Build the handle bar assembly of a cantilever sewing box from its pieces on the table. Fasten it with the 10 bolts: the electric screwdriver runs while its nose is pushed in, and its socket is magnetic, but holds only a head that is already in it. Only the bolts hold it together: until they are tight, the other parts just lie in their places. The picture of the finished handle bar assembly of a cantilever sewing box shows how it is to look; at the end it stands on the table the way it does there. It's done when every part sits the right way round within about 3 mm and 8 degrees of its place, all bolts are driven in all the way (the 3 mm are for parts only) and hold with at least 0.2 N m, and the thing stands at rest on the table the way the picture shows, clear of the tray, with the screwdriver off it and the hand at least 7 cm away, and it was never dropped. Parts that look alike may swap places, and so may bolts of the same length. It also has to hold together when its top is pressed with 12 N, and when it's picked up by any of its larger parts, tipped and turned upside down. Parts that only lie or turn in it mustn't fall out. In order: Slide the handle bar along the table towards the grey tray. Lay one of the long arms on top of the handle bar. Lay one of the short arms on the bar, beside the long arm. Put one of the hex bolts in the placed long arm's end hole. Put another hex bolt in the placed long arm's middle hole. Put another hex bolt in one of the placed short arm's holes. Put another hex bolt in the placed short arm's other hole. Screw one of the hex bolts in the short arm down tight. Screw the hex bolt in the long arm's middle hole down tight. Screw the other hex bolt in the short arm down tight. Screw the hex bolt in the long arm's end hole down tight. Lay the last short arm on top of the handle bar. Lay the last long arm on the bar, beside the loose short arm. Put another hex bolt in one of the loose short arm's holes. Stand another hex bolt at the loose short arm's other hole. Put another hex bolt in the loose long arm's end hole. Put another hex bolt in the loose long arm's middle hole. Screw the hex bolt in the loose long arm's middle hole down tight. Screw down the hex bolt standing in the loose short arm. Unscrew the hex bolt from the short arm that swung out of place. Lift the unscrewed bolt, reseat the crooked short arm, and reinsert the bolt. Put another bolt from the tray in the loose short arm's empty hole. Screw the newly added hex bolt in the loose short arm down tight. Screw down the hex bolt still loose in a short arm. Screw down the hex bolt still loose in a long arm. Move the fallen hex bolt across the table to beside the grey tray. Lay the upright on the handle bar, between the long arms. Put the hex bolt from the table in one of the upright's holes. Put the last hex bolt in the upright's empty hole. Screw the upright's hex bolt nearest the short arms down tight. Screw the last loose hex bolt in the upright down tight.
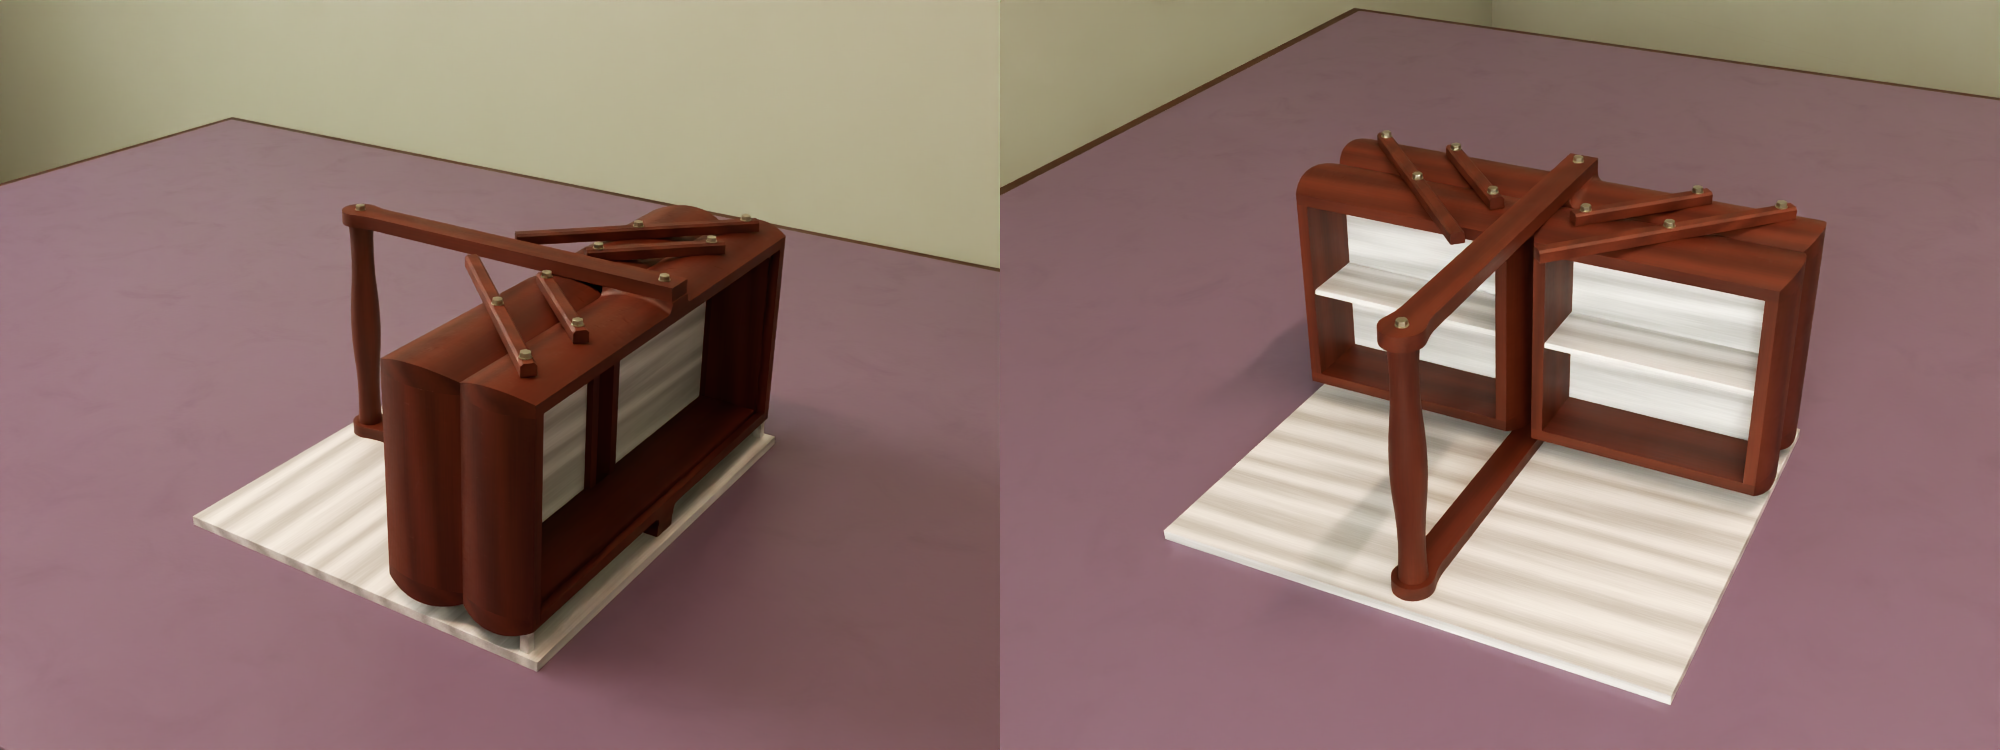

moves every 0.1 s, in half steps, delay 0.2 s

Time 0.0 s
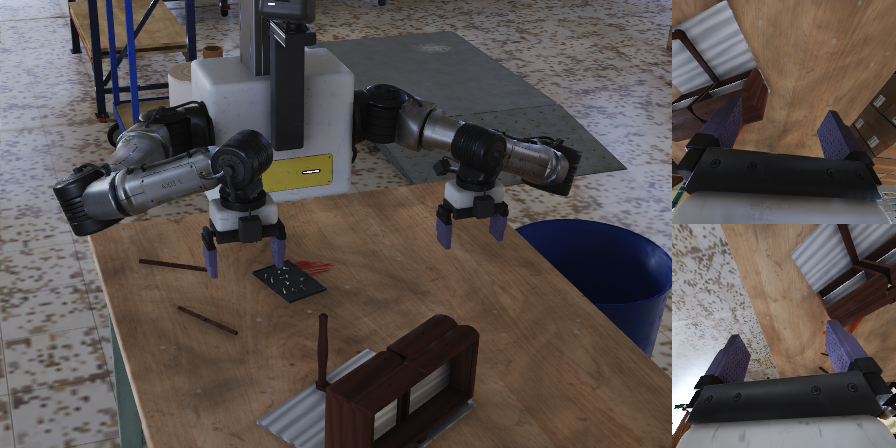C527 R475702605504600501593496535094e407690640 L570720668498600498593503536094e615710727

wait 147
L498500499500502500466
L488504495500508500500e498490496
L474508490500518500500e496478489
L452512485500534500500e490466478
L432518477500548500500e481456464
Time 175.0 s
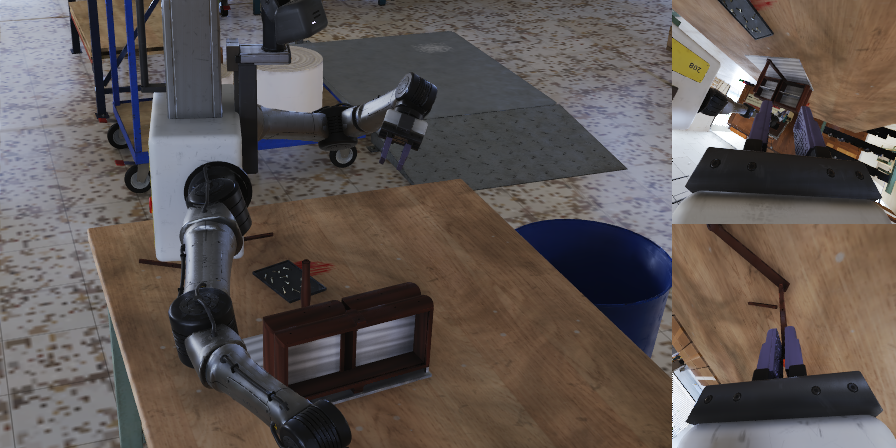C527 R520761517542587474409542497007e455724597 L539732779467563430594531483030e508748864

R466502526506494502500
R466504526506494502500
R465504525507494504500e462514504
R465502525507494504500
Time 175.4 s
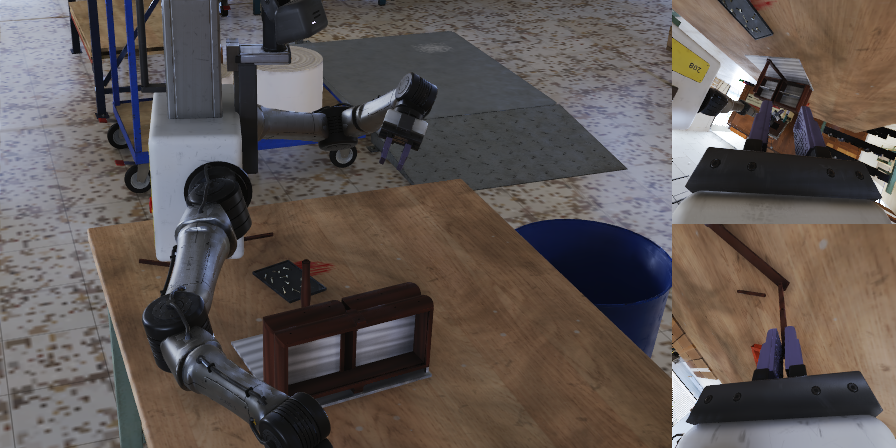C527 R513761522542588478409542494007e444726597 L539732779467563430594531483030e508748864

R465500525506494505500
R465500525505496504500
R468502525506496502500
R468502525506496502500
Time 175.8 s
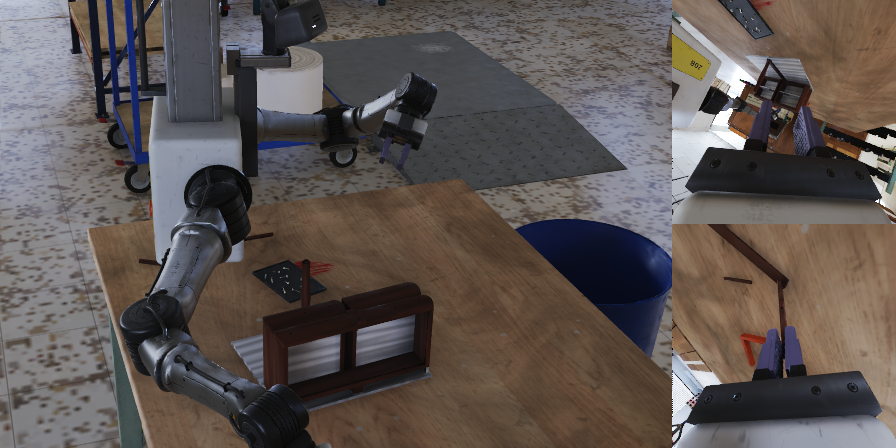C527 R506761527541589482409540492007e436728598 L539732779467563430594531483030e509749863

R469502526
R469502529506498502500e465512512
R468502530
R469502532
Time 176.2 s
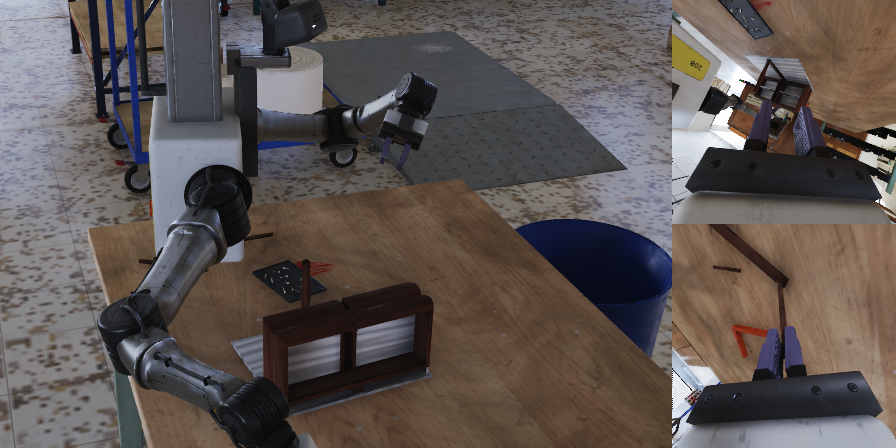C527 R499760533541590485409540491007e427730601 L539732779467563430594531483030e509749863

R468502530503502503500
R469502529
R471502527504500501500
R471502527506500502500
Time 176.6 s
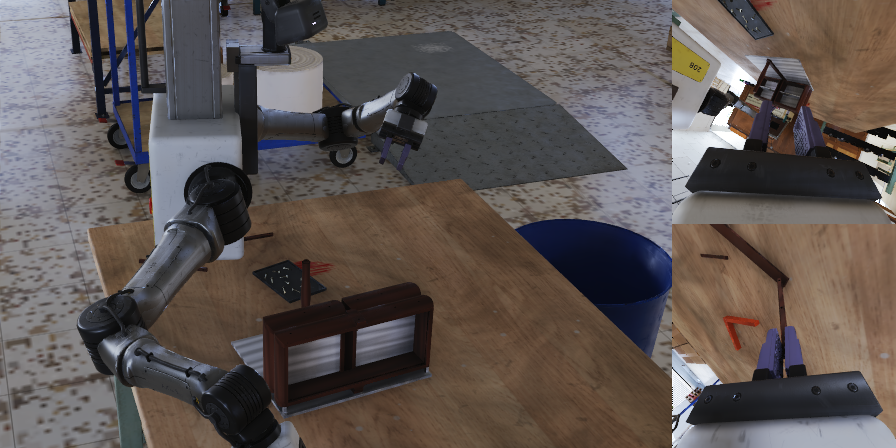C527 R493760538541590485409540492007e418732604 L539732779467563430594531483030e508748863

R469502529
R468504530504502501500
R469504532504502501500
R469504532
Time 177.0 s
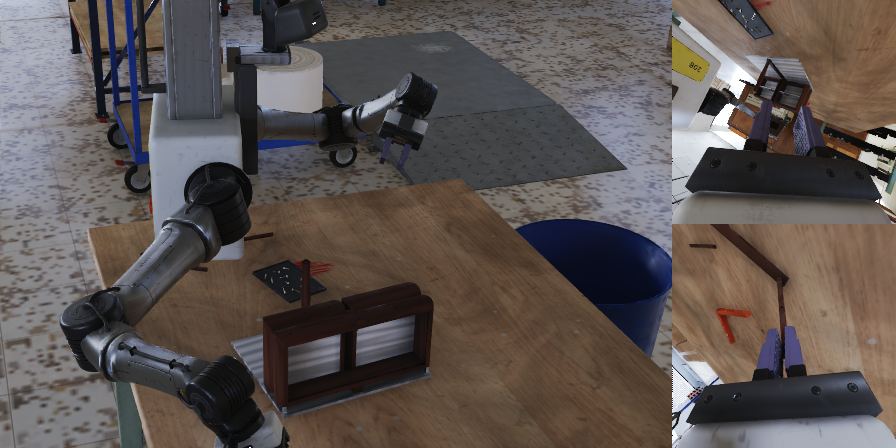C527 R486760545541590487409541494007e410733608 L539732779467563430594531483030e508748863

R472504532505500504500
R472502532506502502500
R474502533e473508519
R474502533503502503500
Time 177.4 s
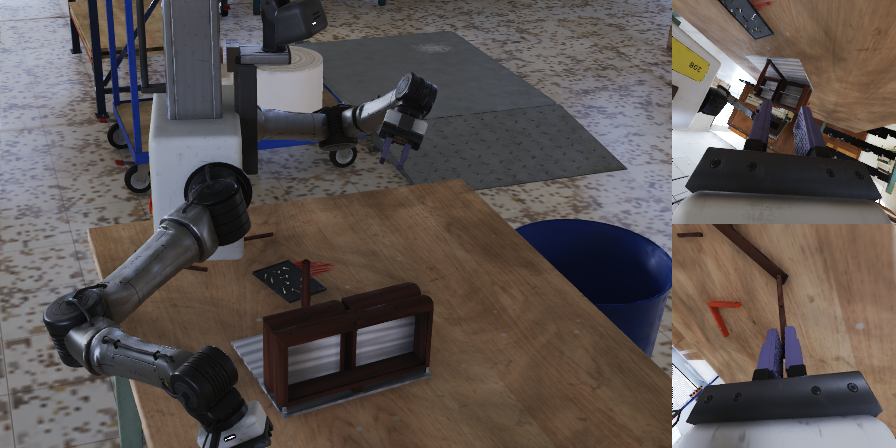C527 R480760552541591488409540496007e403734612 L539732779467563430594531483030e508748863

R475502531503502503500
R476502530504502501500
R482502524
R487502515503500503500
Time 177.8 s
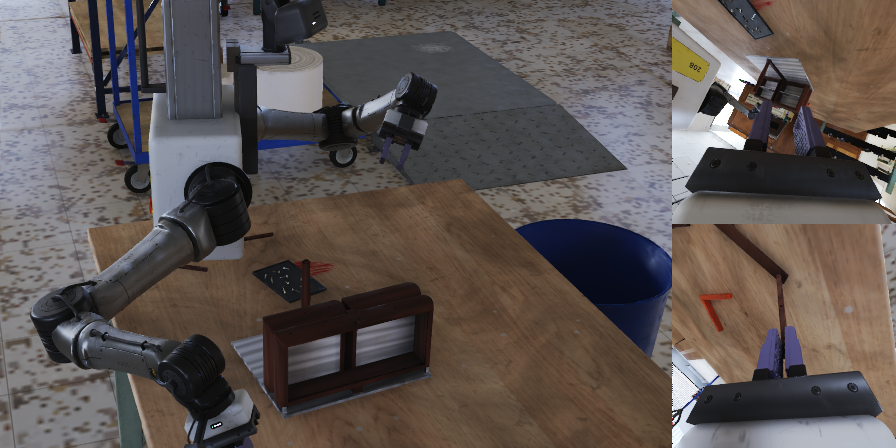C527 R475760558541591488409541497007e397736617 L539732779467563430594531483030e508748863

R493502508503500503500
hold
hold
hold
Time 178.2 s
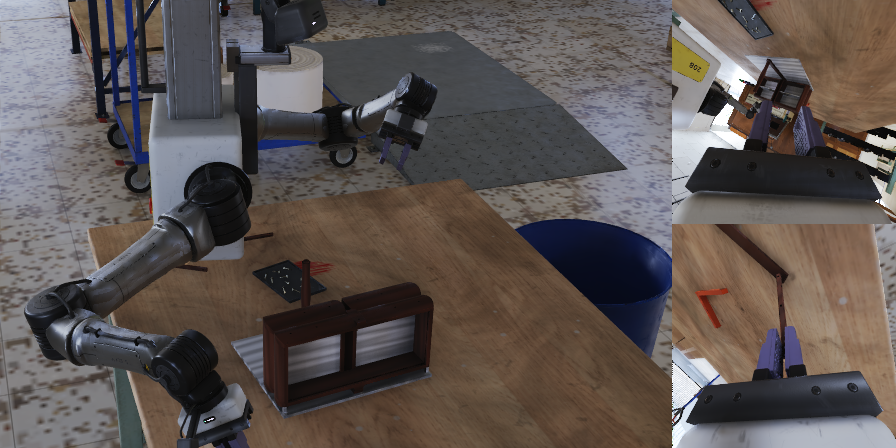C527 R474760560541591489409541498007e395736618 L539732779467563430594531483030e508748863

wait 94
R499500502
R499490502
R499478502500502503500
R507468498497502500500
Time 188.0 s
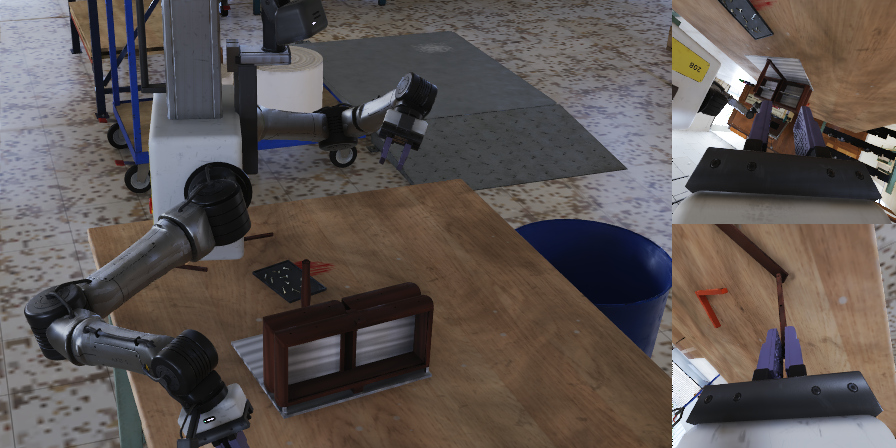C527 R473760560540591489408540498007e395735618 L539732779467563430594531483030e508748863

R518468492
R542480476497504497500e537494474
R567496460497506497500
R579504453496506499500
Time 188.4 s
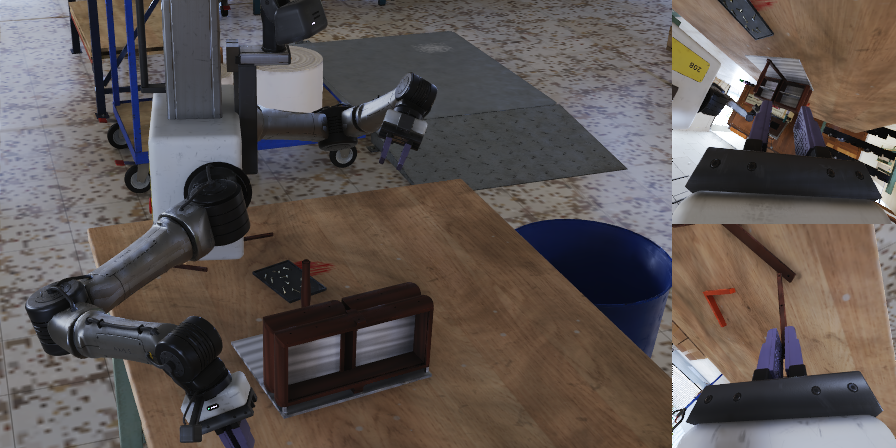C527 R478754557540591487408540499007e399733615 L539732779467563430594531483030e508748863

R581506451494506498500
R579504453494506498500
R581504454495506496500e574494464
R582504452495506496500
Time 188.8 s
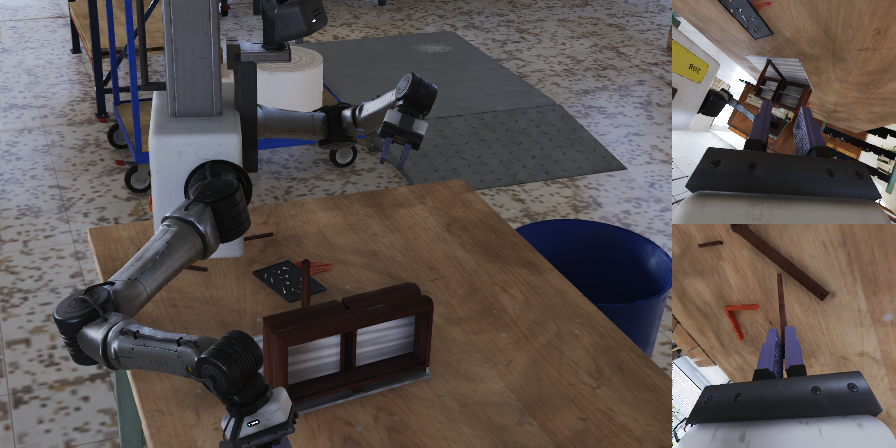C527 R497755546541590482409542502007e414730606 L539732779467563430594531483030e508748864

R581502454494508498500
R579500453494508498500
R579504453494506498500
R579504453494506498500
